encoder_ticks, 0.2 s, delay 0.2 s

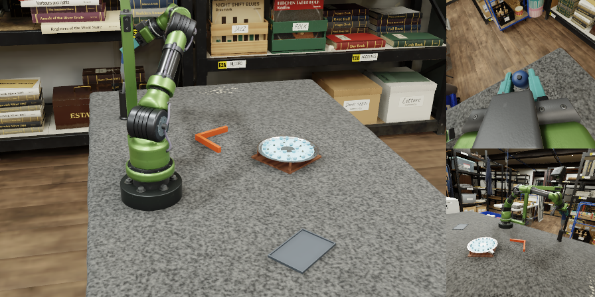R joints -56 46 37 61 6 81 -109, -21 581 1023, -75 30 -59, 37 93 0, 34. Camera -90 -1337 1534, 19 88 -43, 98 -21 1
1413,2570,2470,2738,2111,2973,808,34

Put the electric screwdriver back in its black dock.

1336,2576,2425,2720,2052,2944,872,1
